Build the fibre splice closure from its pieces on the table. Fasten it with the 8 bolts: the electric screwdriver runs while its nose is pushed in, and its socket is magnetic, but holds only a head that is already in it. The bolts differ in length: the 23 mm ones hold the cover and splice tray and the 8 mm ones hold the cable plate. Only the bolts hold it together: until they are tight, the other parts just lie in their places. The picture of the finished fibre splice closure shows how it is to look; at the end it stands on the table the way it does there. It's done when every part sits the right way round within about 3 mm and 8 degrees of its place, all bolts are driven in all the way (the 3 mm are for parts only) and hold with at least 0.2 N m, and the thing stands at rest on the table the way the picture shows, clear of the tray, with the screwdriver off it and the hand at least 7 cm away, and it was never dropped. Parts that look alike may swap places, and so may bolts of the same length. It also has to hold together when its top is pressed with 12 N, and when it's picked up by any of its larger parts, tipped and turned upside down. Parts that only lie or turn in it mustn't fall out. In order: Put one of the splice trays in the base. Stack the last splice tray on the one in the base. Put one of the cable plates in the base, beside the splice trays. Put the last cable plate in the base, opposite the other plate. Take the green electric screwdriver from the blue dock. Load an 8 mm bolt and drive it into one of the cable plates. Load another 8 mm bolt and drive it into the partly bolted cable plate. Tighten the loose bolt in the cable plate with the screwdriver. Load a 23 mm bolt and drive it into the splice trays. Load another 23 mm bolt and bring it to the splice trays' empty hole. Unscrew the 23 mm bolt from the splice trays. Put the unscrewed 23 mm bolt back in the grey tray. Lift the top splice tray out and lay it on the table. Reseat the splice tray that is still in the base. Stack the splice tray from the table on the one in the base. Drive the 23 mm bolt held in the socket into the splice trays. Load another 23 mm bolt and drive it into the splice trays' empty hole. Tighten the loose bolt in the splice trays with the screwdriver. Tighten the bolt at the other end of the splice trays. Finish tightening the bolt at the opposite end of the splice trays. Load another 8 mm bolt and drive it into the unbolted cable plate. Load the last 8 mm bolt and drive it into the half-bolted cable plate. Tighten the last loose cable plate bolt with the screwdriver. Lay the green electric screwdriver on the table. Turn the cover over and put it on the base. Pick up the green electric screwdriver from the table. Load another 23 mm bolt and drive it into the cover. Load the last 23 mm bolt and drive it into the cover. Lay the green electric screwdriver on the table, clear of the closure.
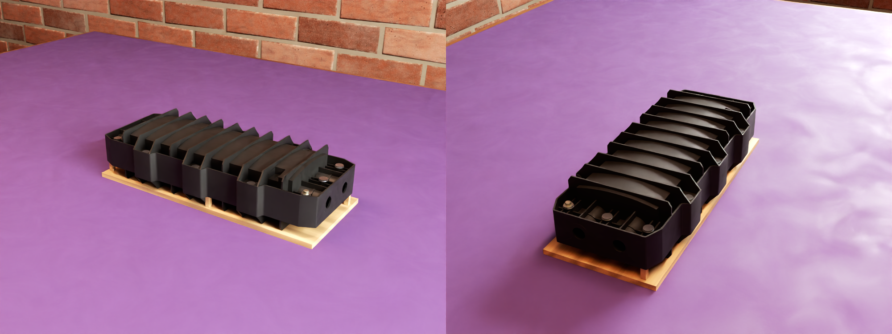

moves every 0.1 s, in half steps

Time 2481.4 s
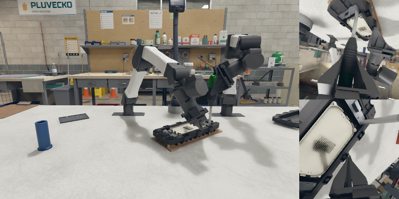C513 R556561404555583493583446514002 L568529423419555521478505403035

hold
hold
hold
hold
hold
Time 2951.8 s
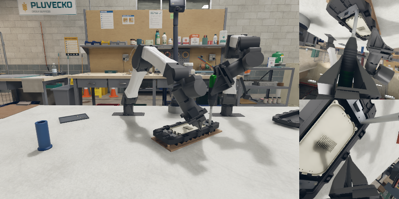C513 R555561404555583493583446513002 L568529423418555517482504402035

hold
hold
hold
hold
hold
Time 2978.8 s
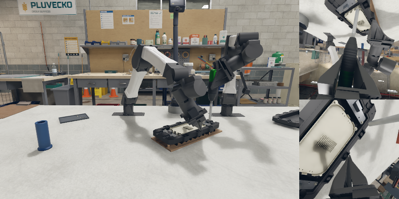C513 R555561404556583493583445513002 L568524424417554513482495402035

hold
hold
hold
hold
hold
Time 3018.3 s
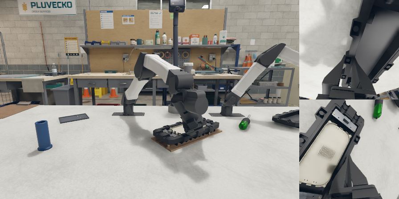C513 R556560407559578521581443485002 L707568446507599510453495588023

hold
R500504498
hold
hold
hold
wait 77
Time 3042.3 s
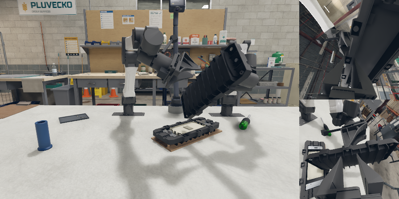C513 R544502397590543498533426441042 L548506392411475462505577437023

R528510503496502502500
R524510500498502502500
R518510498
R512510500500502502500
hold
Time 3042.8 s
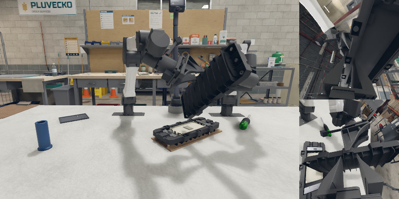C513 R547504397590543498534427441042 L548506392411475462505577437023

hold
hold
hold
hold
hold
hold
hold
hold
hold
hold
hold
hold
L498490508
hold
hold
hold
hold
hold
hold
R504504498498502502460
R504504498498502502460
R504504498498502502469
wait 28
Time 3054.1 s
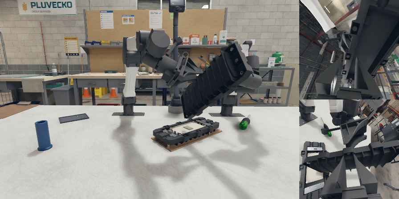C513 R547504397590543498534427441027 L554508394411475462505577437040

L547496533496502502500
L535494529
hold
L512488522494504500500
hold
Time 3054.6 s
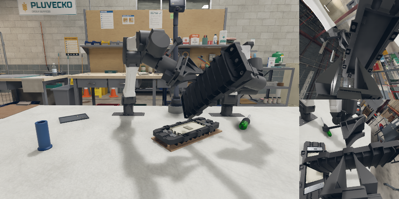C513 R547504397590543498534427441027 L559509395411475462505578437040

hold
hold
hold
hold
hold
hold
hold
hold
hold
hold
L504488518
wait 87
R504464508 L504490512496502500506
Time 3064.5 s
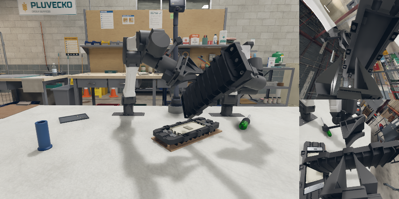C513 R547503397590543498534427441027 L559509395411475462505577437043

R506468506 L512496482502488496500
R508474504490498492500 L523504444510470490507
R508476504 L546518415518450478500
L572528397527434466507
L604536404529422453500
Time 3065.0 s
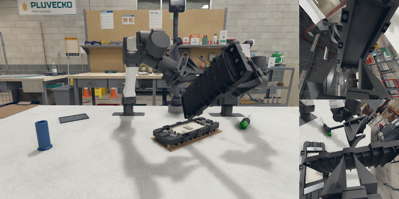C513 R547504397590543498534427441027 L564512387417485446521581446060

L629546424533418439500
R506474504 L647560461537422427500
R504474504488498494500 L656572499543430421500
R500476514484496500500 L659576539548440417500
R496480526476496506500 L659578575550448417500
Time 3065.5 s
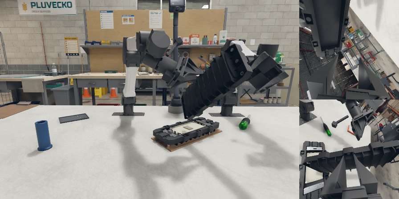C513 R547504397590544498534426442027 L587517382448521417566571476060

R491494538460494517500 L648574601551460419500
R487510552445490529500 L632570614551470423500
R479522572431486543500 L606584616557482427500
R470530583419480553500 L582602612565494431500
R456536589415476558500 L562618607573506433500
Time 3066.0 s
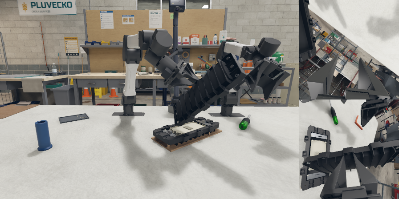C513 R546512405579560489553424463027 L605529397476558422591542503060

R444542587415472562500 L550626607581516435500
R441544567411470562500 L542628611587526436500
R443546545411468560500 L542624621591536434500
R456550523413462558500 L548604635593544434500
R470556505417456557500 L553576641595550434500
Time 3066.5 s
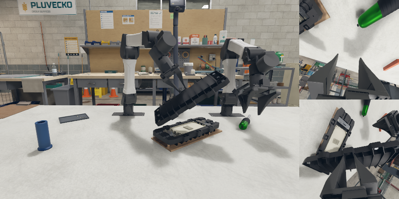C513 R538523421557578475581442504027 L610551415492592462600508499060

R488572488425450557500 L560544637593556436500
R504588480433444557500 L564518631593562438500
R512586478439442557500 L568494621593566442500
R518584478443442555500 L568476609593568446500
R522580478449446551500 L566464589589568450500
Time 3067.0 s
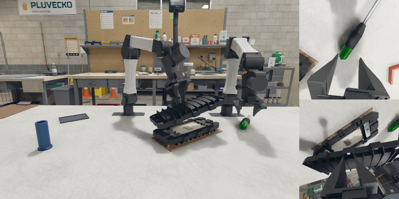C513 R538539424538586468587478544027 L618556435519597512592486464060

R522574482455450543500 L559456567583564455500
R520562484463462531500 L547458543569556465500
R518550486474472520500 L534464525552544475500
R514540488482484512500 L522474508
R512530488488492506500 L512484500
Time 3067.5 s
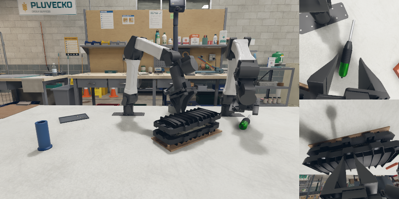C513 R539551427529589465578499563027 L623553442540585535577490437060

R510520486 L506490494
hold
L504492492504506496500
L504492494
R514502484 L504492494
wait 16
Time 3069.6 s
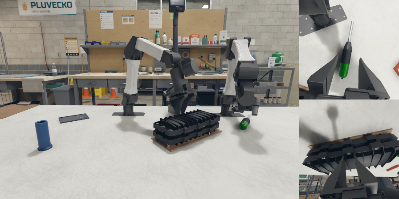C513 R539552427528590465578500563027 L623552442541584536576490436060

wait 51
R516492484490498492500
R518476482488500486500
R520470482488500482500
R518472482488500482500
R518476484488500482500
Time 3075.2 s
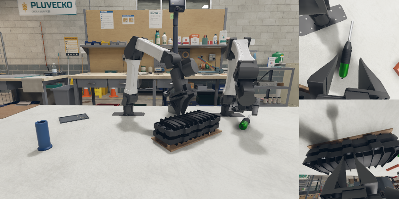C513 R539553426529589465578500562027 L623552442541584536576490436060

R516478484
R514480486
R514476486490500484500
R514474486
hold
hold
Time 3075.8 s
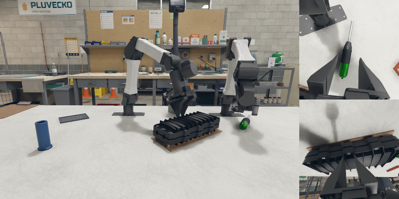C513 R539555427529589465578499562027 L623552442541584536576490436060

hold
hold
hold
hold
hold
hold
hold
hold
hold
hold
hold
hold
hold
hold
hold
hold
hold
hold
R512470484488502488500
R506472480488504494500
R508474480
R512474484490502492500
R514474484490500492500
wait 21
R510474480488502494500
hold
R512474482
R514474484490500492500
hold
hold
hold
hold
hold
hold
hold
hold
hold
hold
hold
hold
hold
hold
hold
hold
hold
hold
hold
hold
R514482486492500492500
R514494486496500496500
R508506492500500500500
R500518500504500504500
R492528508508500510500
R482530516512500512500
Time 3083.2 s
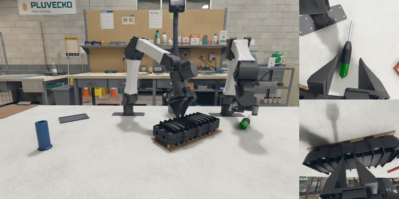C513 R539556427528590465578500563027 L623552442541584536576490436060

R480532518512500514500
hold
hold
hold
hold
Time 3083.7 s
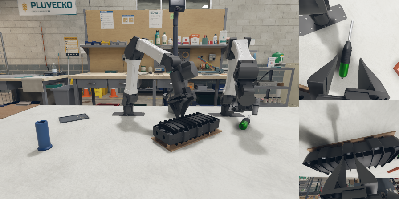C513 R539556427527590466578500563027 L623552442541584536576490436060

hold
hold
hold
hold
hold
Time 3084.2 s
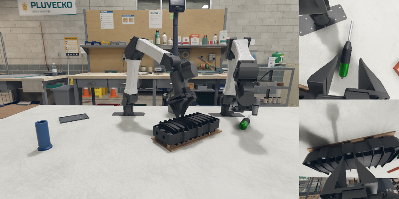C513 R539556427527590466578500563027 L623552442541584536576490436060

hold
hold
hold
hold
hold
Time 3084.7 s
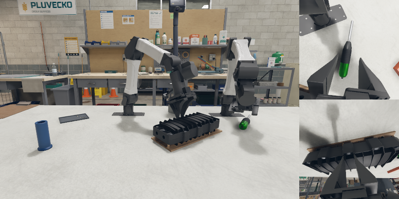C513 R539556427527590466578500563027 L623552442541584536576490436060

hold
hold
hold
hold
hold
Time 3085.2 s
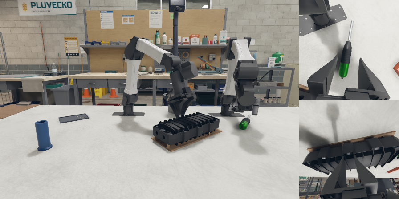C513 R539556427527590466578500563027 L623552442541584536576490436060

hold
hold
hold
R482528516
R490514508506500506500
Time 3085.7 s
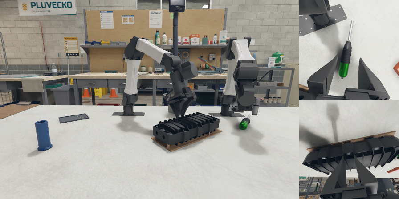C513 R539556427527590466578500563027 L623552442541584536576490436060

R498498502500500500515
R502494500500500500513
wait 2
R500494500500500500500
R502484500498500496500
R502474498496500494500
R502468498494500494500
R502466498494500492500
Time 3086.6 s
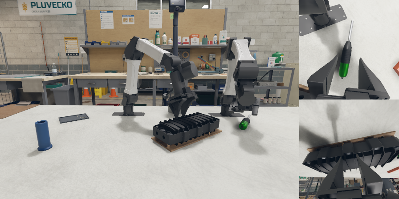C513 R539556427528590466578500563040 L623552442541584536576490436060

hold
hold
R502474500
hold
hold
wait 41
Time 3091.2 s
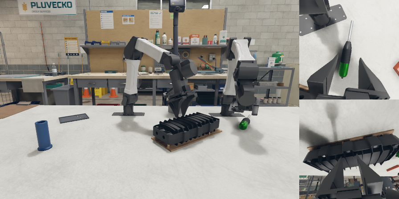C513 R539554427529589464578500562040 L623552442541584535576490436060

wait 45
L504496498
R494474498496500498500 L498504494502500500500
R488468498498502500500 L492516490500496506500
R482460500498502502500 L490524488504494508500
R480452504500502504500 L490530490508496508500
R482452500502502506500 L490536490512496508500
R486458496502504508500 L492536488512496508500
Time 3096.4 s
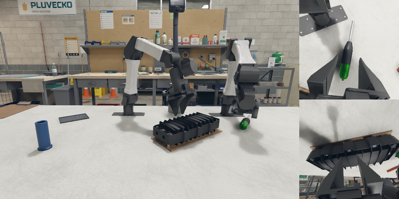C513 R538551427527590466578500562040 L623555442540582540577494437060

R492460492 L494532488510496508500
R496466488500504506500 L494526488506498506500
R496476490 L494518486
R494488492500502506500
R492498496502502506500
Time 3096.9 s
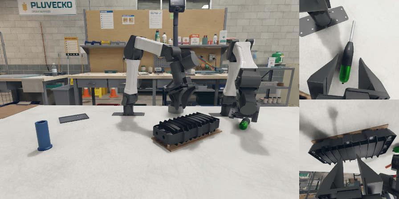C513 R539545426527589465579500562040 L623557442539580545578497437060

hold
hold
R492504496
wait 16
L494514488
L500524492500500504500
L504536494502502502500
L504552496
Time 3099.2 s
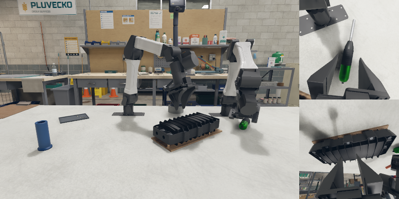C513 R538545426527590465579501562040 L623558441539581544578497437060

L504564498506502502500
L504570502
L504568502504502502500
L502560504504500502500
L500548504502500500500
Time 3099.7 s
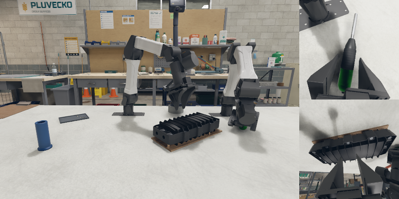C513 R538545426527590465579501562040 L624567442540579547577499436060

L500536504504500500500
L502526506
L502518506504500500500
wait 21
L502516506504500500460
L502516506504500500460
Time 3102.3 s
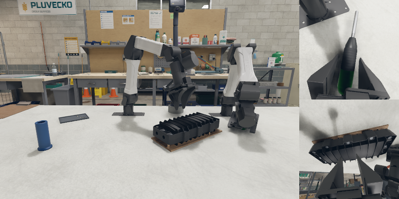C513 R538545426527590465579501562040 L624569442540579547577499436060

L502516506504500500460
L502516504502500500465
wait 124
R492506498
hold
hold
hold
hold
hold
hold
hold
hold
hold
hold
hold
hold
hold
hold
hold
hold
hold
hold
hold
hold
hold
hold
R490506498502502506491 L502514504
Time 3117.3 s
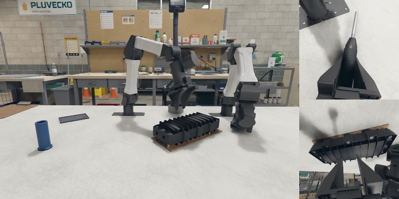C513 R538545426527590465579501562040 L624569443540578547577499436035

R478506504504498508500 L508490506504502496500
R458504509506492510486 L514458508504502492500
R430508507508490516500 L516438510504504490500
R404512500510488522491 L516422512504504488500
R376516498514490526500 L514404512500504488500
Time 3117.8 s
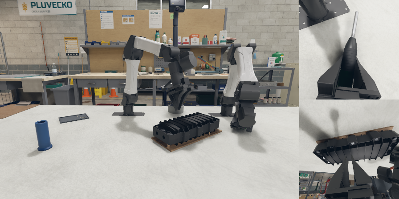C513 R533546425524591466578503563013 L624568443540579547577499436035

R358514495515490528500 L510392510494502490500
R346512497518492526500 L494396502484498500500
R340510503520492526500 L472406491474492512500
R340508511524492524500 L445422461458490527500
R344506519526490522500 L417440430443486543500
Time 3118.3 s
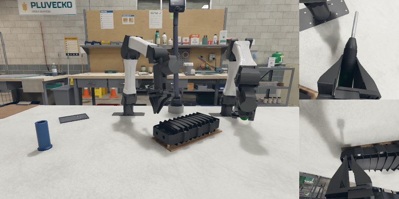C513 R507549420509596473578510561013 L621557439536586536578493438035

R349506529528490519500 L398440406435488555500
R351506541530490517500 L384434390429490561500
R357506555532490513500 L378422382427494565500
R361504567534490509500 L374406382427498567500
R369504580534488505500 L376386390429502567500
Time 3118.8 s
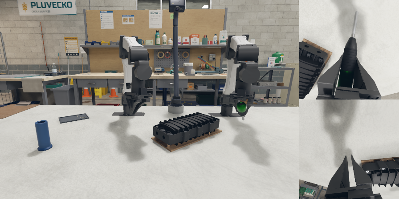C513 R480551423499599487579509561013 L604548422505600502583497444035

R374504590536488501500 L378370400431506567500
R384502600536488497500 L380352410431510565500
R390500608538488493500 L382336416431512565500
R400498614536488487500 L385322424431514565500
R408496616532488483500 L389310432431518567500
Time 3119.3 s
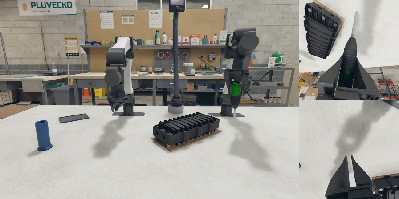C513 R457553436498600506580498560013 L587530408474592471580504440035

R412500604524486478500 L389302442431522567500
R410506586512482478500 L385296452431526567500
R399520556500478482500 L371316456439532567500
R381536528488476488500 L355342457449540569500
R362536508478474496500 L341380467461548569500
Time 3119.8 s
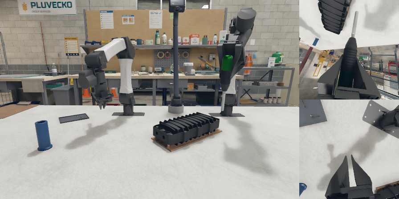C513 R437554451506599514579486560013 L570509401445571455570510429035

R340530491470474505500 L330414479471556567500
R334528499470472509500 L322434493479562568500
R336522513472472513500 L316446507483570566500
R339516531474474518500 L321454529485574566500
R345514545478476520500 L329458551487580566500
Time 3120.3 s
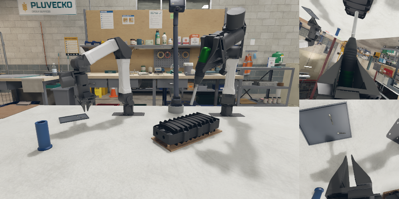C513 R411559458503600502576496564013 L545503401416547473541523412035

R367520558484480518500 L343460571489584564500
R391530568488484514500 L358462585489586562500
R419532563492488510500 L378468590491582556500
R445534553494494508500 L400476590493574548500
R473534534496496502500 L427484577495558536500
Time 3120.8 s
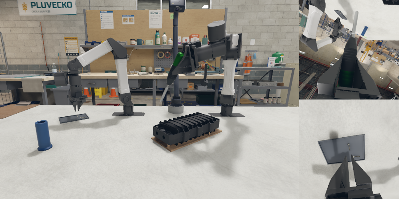C513 R393562473495600497575505566013 L521505414404524512496530405035

R494536518498498498500 L447490557496542524500
R502530504498498494500 L467490537496528518500
hold
hold
hold
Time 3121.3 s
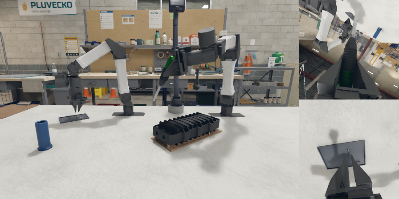C513 R392564476496600497576505565013 L516507420405518526481531407035

R500516498
hold
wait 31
R498522494496506500500
R494528490494514502500
R494540488494520502500
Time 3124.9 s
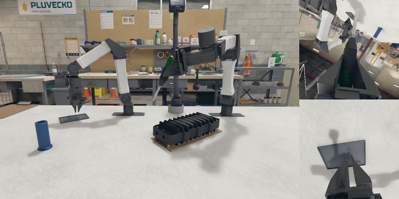C513 R392564476496600497576505565013 L516507420405518526480531407035

R496548488494522502500
R498550492496516500500
R502546494498510498500
R504538496498504496500
R506532496
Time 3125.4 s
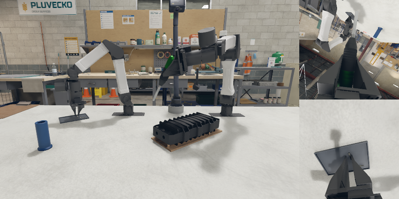C513 R391570475495600497581506559013 L516507420405518526480531407035

R508526496498500496500
hold
R506520496
hold
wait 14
R504520494498500496497
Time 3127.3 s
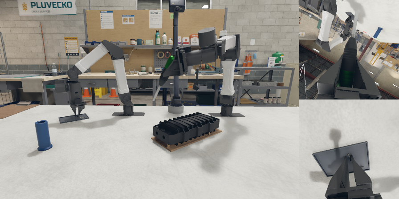C513 R392571475495600497581506559013 L516507420405518526480531407035

hold
R502520494498500498497
hold
R502520494498500498497
hold
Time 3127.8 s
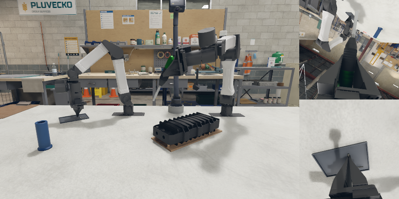C513 R392571476496600497581505559002 L516507421405518526480531407035

hold
hold
hold
R502520494498500498506
hold
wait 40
